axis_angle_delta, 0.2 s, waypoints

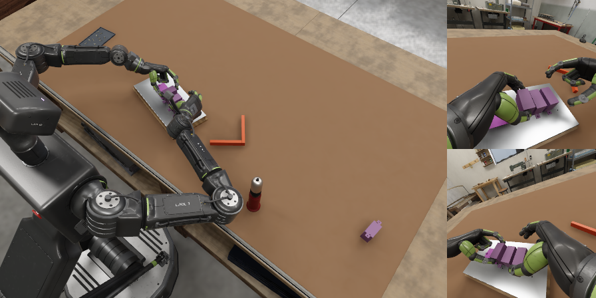R 527 4 871, 20 80 -57, 97 -24 0, 75, tips 16 2 124, 24 91 125, 7 92 125, -10 41 66, -21 39 59. L 551 100 839, -17 -68 -71, -97 25 -1, 47, tips 14 -15 124, 24 -77 125, 6 -77 125, -10 -43 56, -22 -42 51. Base. Camera -32 -666 1863, 42 35 -84, 64 -77 0

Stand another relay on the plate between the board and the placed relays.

right position: 0.0 0.0 0.0; rotation: -0.30 0.96 -0.01 0.7; thumb: 0.0 0.0 0.0; index: 0.0 0.0 0.0; middle: 0.0 0.0 0.0; ring: 0.0 0.0 0.0; little: 0.0 0.0 0.0
left position: -0.1 -0.3 -0.5; rotation: 1.00 0.05 0.05 0.2; gripper: 3.3; thumb: 0.2 -1.3 -0.1; index: 0.0 0.6 0.0; middle: 0.1 0.6 -0.1; ring: 0.0 0.1 0.0; little: 0.1 0.1 0.1
base: 0.0 0.0 0.1
